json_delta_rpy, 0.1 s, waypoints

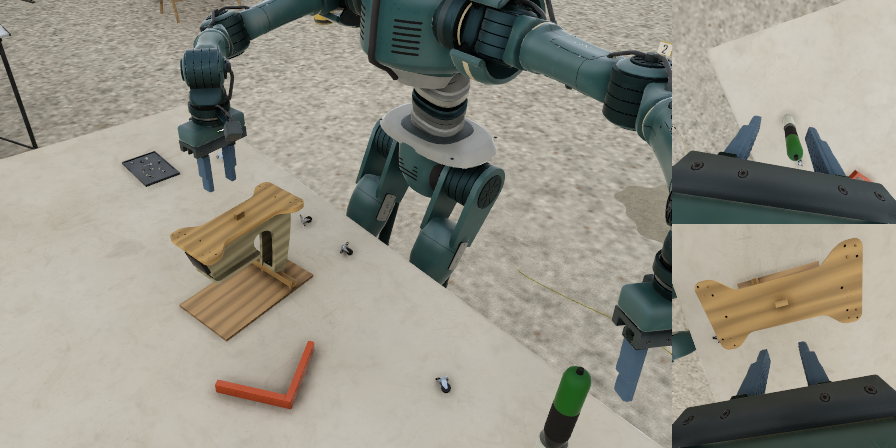R 522 6 235, 0 0 -100, 98 19 0, 40. L 386 743 291, 7 12 -99, 87 -50 0, 62. Base. Camera 901 849 800, -49 -64 -60, -79 61 0

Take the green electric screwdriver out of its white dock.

{"right": {"position": {"x": 0.3, "y": 0.0, "z": -0.8}, "rotation": {"roll": 0.3, "pitch": 0.0, "yaw": 0.3}}, "left": {"position": {"x": 0.6, "y": 0.1, "z": -0.2}, "rotation": {"roll": 0.0, "pitch": 0.2, "yaw": 0.0}}, "base": {"forward": 0.4, "left": -29.5, "turn_left": 0.1}}
